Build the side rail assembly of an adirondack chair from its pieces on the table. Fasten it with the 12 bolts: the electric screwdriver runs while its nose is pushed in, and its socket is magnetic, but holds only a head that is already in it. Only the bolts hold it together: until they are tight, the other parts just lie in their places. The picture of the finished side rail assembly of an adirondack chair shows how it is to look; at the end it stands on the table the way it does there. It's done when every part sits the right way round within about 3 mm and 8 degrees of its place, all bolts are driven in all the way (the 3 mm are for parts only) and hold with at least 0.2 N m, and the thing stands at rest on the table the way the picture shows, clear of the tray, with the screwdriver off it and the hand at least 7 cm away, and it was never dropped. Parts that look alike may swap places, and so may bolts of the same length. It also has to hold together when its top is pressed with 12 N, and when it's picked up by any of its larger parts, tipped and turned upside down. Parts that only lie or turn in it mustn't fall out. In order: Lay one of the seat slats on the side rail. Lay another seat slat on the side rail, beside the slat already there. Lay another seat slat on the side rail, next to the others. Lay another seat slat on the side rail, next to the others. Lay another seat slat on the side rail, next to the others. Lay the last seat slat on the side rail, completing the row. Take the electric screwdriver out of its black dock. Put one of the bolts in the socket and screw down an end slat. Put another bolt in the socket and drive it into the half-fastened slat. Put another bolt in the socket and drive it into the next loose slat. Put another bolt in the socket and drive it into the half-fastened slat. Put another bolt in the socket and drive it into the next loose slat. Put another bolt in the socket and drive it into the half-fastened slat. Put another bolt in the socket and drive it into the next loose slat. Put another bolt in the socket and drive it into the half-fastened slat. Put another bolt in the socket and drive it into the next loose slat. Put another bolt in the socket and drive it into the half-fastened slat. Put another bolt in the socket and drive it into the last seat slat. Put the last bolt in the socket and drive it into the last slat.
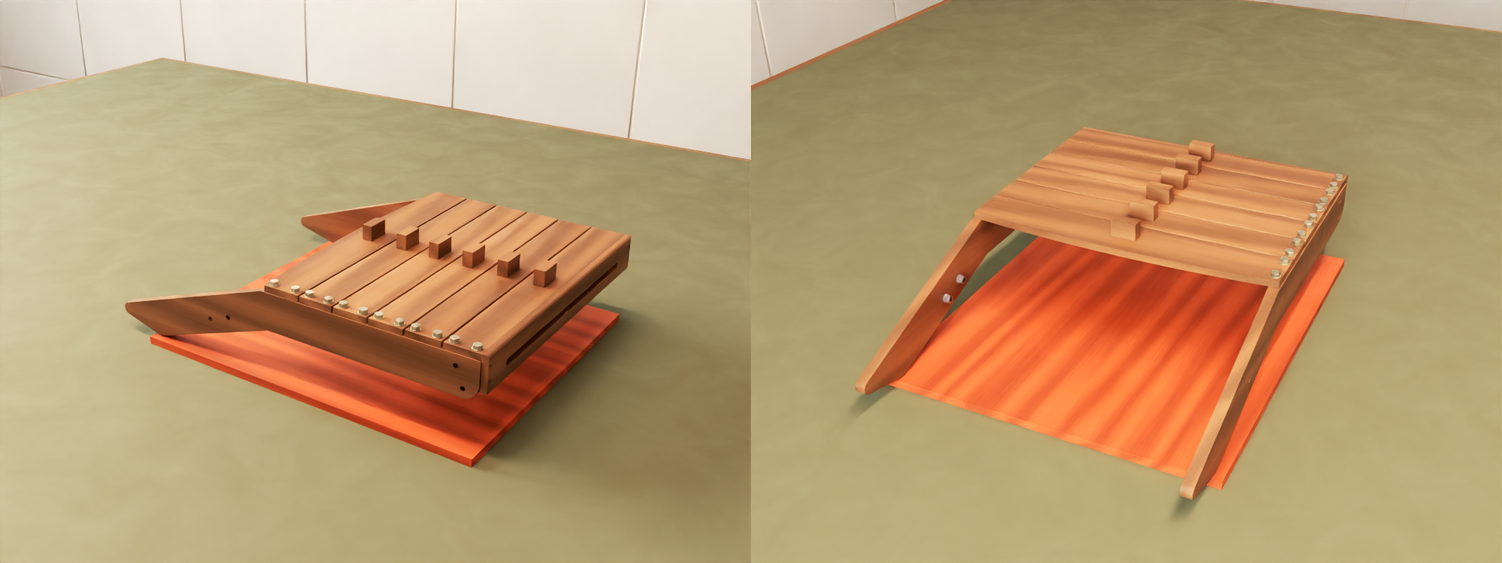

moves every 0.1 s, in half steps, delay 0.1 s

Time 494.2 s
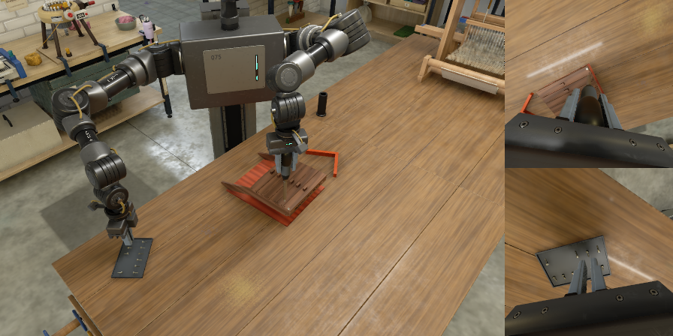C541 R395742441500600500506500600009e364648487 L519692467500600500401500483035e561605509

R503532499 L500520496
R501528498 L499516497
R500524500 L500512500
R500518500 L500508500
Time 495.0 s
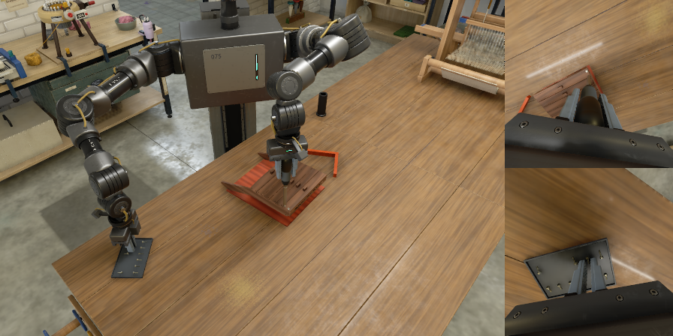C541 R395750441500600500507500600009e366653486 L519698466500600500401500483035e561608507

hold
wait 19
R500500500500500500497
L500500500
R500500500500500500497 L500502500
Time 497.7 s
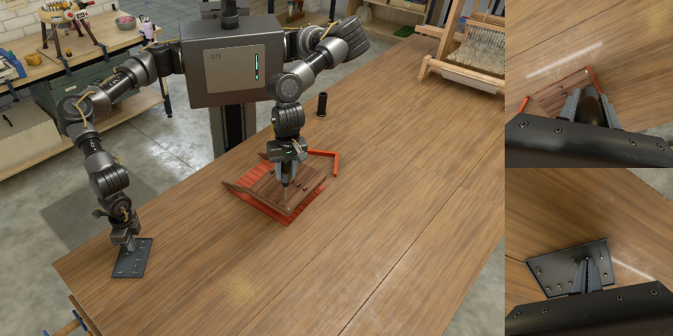C541 R395750441500600500507500600002e366653486 L519699466500600500401500483035e561609507

L500502500
hold
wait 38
R500494500 L500504500
R502484501 L500508500
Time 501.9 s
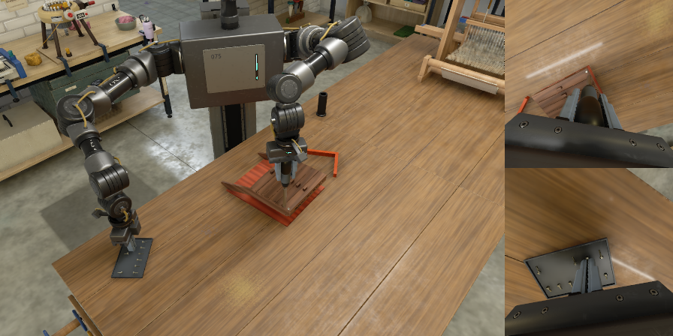C541 R395750441500600500507500600002e366653486 L519699466500600500401500483035e561609507

R508466502 L500510500
R513448505 L502512501
R525430509500496500500
R537422515499488497500
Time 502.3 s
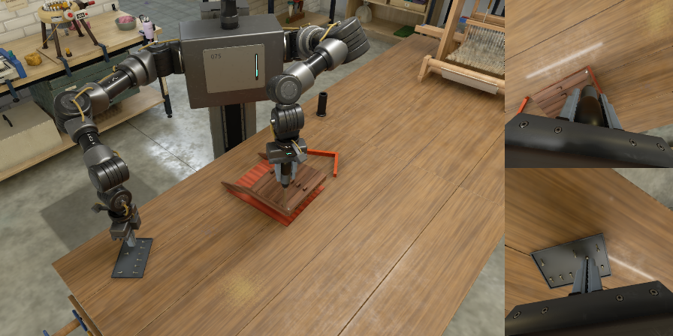C541 R396745441500600500507500600002e365650486 L519700466501600500401501483035e561610506

R557428521498472492500 L500508500
R575442526496456486500e494462506
R593462529492436482500
R607476532487422477500 L501508498
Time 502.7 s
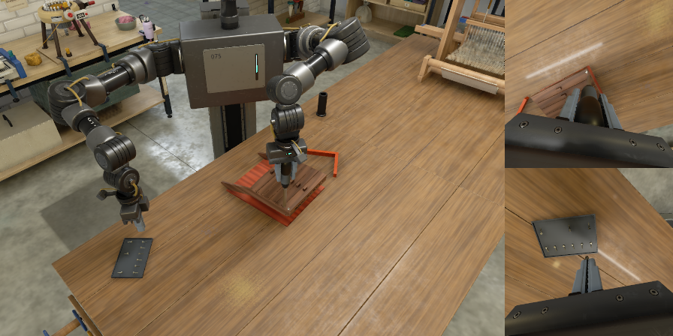C541 R408730446506600498486503599002e364642488 L519701466501600500401501483035e561610506

R615486536484414475500
R615490536479412475500
R615490536475410475500 L500508500
R615488539470410475500e507506495
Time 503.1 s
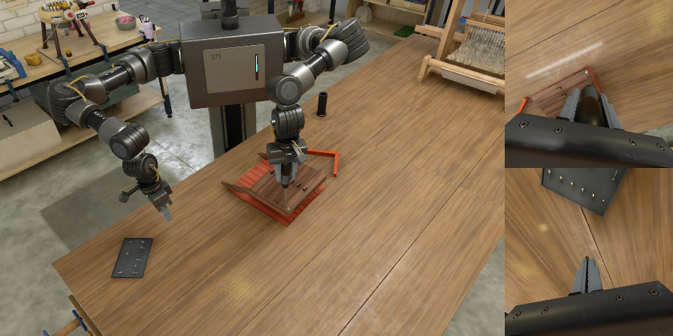C541 R427727452521598494443517580002e364641488 L519701466500600500401500483035e561610506

R615488539465414477500 L500510500
R614488540462416478500
R616488537458416477500
R615488536455418478500
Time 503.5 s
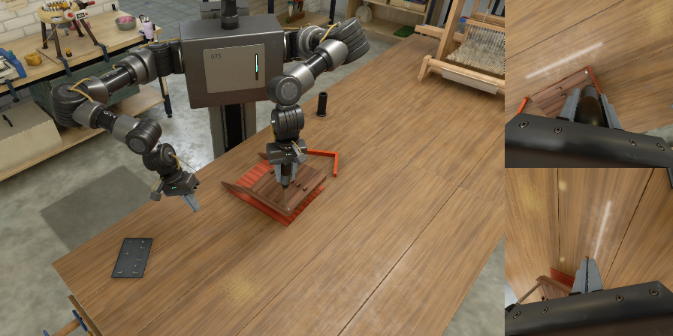C541 R451725460541591491412542523002e366643486 L519701466500600500401500483035e561610506

R615488536450422480500e533520481
R614486538445424480500
R618486538441424480500 L502510501
R616488537440426481500
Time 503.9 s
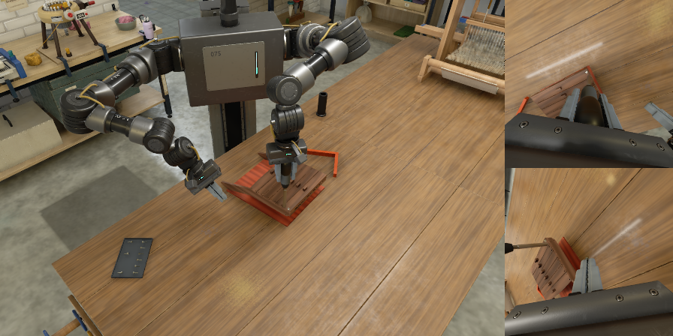C541 R470722466556582488419551470002e373646483 L519701466501600500401501483035e561609506

R615486536435432481500e554534479
R614486538432436482500
R609492538433440485500 L500508500
R602494529438448485500 L500508500
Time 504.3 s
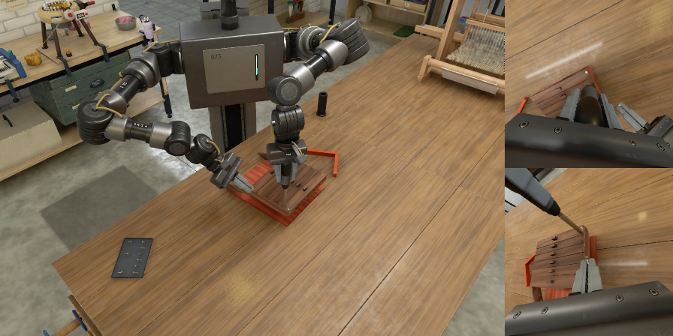C541 R494719475572568486455530416002e383653479 L519701466500600500401500483035e561611506

R594510523448458488500
R579522513462472491500
R559534504478484495500
R539542498e536538501
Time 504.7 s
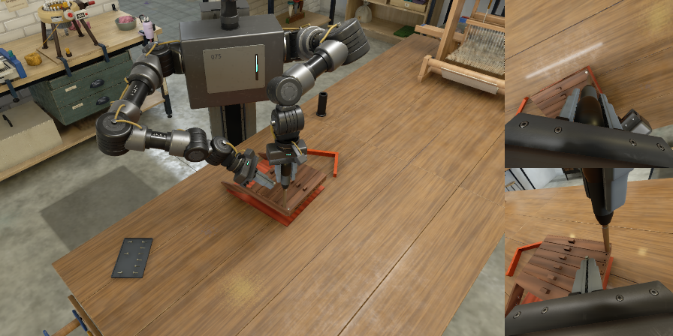C541 R510720479580559486479505402002e394662476 L519701466500600500401500483035e561611506

R521540495496498498500 L500508500
R508532498
R501524498
R501516498
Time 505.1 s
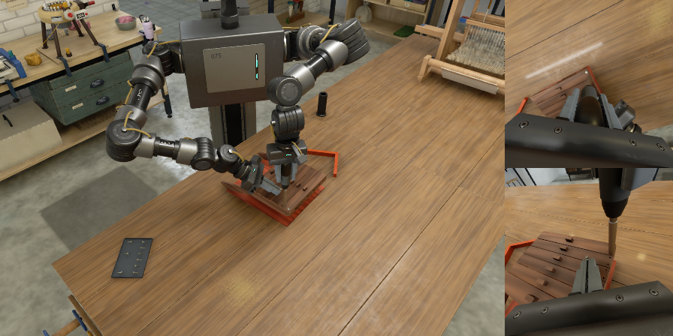C541 R515728479581557486482500402002e399669477 L519701466500600500401500483035e561611506

R501510498
hold
hold
R500502500
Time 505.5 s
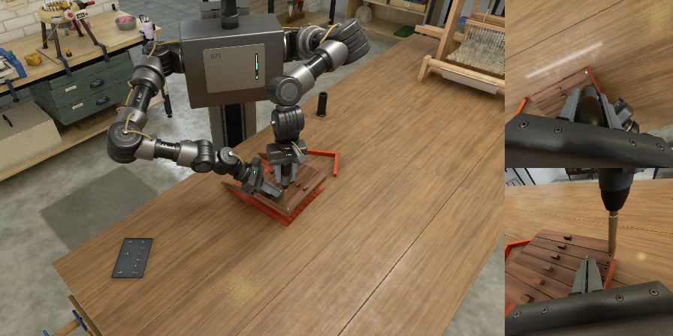C541 R515730479581557485482500402002e399671477 L519701466500600500401500483035e561611506

L500504500
L500500500
L500498500
L500498500
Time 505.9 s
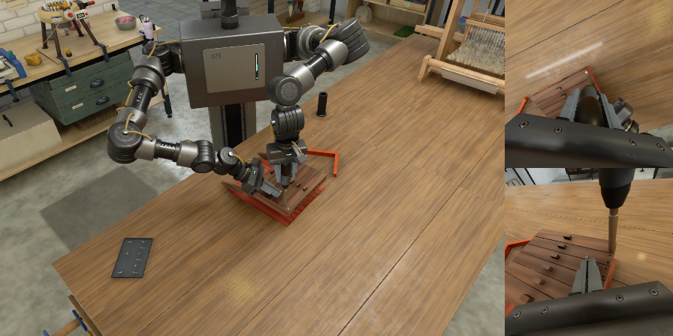C541 R515730479581557486482500402002e399671477 L519701466500600500401500483035e561610506

hold
L500500500
hold
hold
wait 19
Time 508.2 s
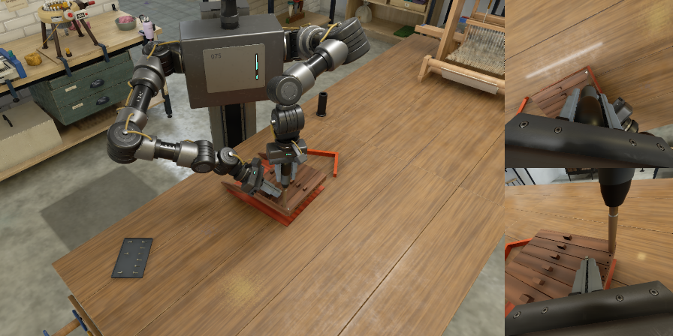C541 R515730479581557486482500402002e399671477 L519701466500600500401500483035e561610506

hold
hold
hold
hold
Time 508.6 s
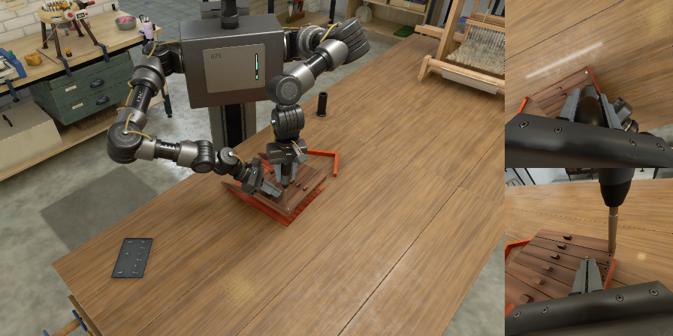C541 R515730479581557486482500402002e399671477 L519701466500600500401500483035e561610506

hold
hold
hold
hold
R500502500
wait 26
L500498500
L500494500
L500490500
L500486500
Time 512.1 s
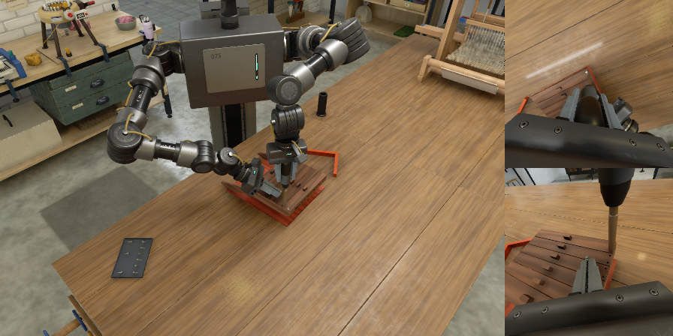C541 R515730479581557486482500402002e399671477 L519701466500600500401500483035e561610506

L500484500
L500484500
R500498500 L500482500
R496492498 L497476501
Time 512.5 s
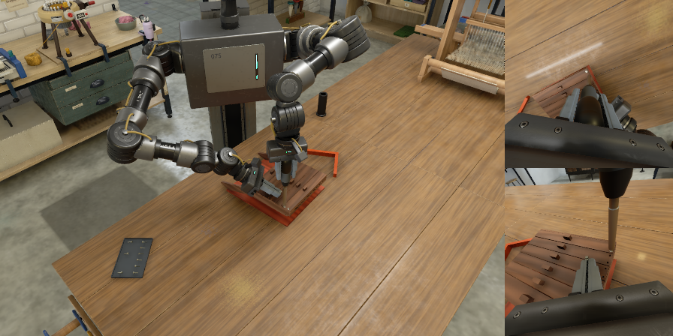C541 R515730479581557485482500402002e399671477 L519698466500600500401500483035e561609507

R490482493 L493466501
R482474486499498497500 L486454501
R474470477500494491500 L474442502
R468470471500488482500 L461440502
